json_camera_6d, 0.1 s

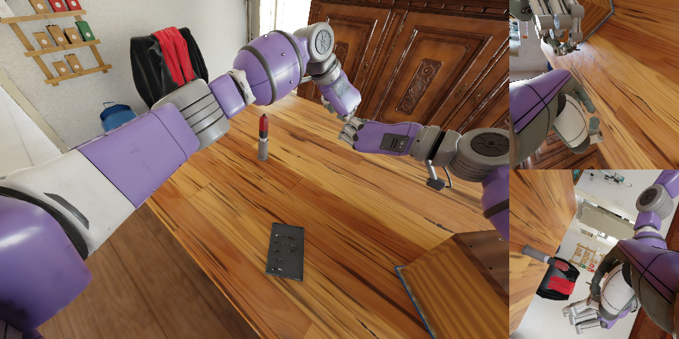R 231 -100 483, -14 -52 84, -99 10 -10, 0, tips 18 40 106, 19 53 108, 7 43 70, -10 41 62. L 232 -158 573, 29 9 95, -69 -67 27, 2, tips 18 -34 106, 18 -59 108, 6 -43 74, -10 -40 66. Base. Head 28 46. Camera 555, 0 -70 -72
{"right": {"position": [0.231, -0.100, 0.483], "rotation": [0.031, 0.845, 0.533, -0.990, 0.101, -0.102], "gripper": 0.000, "thumb": [0.018, 0.040, 0.106], "index": [0.019, 0.053, 0.108], "middle": [0.007, 0.043, 0.070], "ring": [-0.010, 0.041, 0.062]}, "left": {"position": [0.232, -0.158, 0.573], "rotation": [-0.668, 0.732, 0.130, -0.686, -0.675, 0.272], "gripper": 0.002, "thumb": [0.018, -0.034, 0.106], "index": [0.018, -0.059, 0.108], "middle": [0.006, -0.043, 0.074], "ring": [-0.010, -0.040, 0.066]}, "base": [0.000, 0.000, 0.000], "head": [0.481, 0.797]}

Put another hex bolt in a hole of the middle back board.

{"right": {"position": [0.231, -0.100, 0.483], "rotation": [0.031, 0.845, 0.533, -0.990, 0.101, -0.102], "gripper": 0.000, "thumb": [0.018, 0.041, 0.105], "index": [0.020, 0.051, 0.107], "middle": [0.007, 0.043, 0.070], "ring": [-0.010, 0.041, 0.062]}, "left": {"position": [0.232, -0.158, 0.573], "rotation": [-0.668, 0.732, 0.130, -0.686, -0.675, 0.272], "gripper": 0.002, "thumb": [0.018, -0.034, 0.106], "index": [0.018, -0.059, 0.108], "middle": [0.006, -0.043, 0.074], "ring": [-0.010, -0.040, 0.066]}, "base": [0.000, -0.004, -0.003], "head": [0.481, 0.797]}
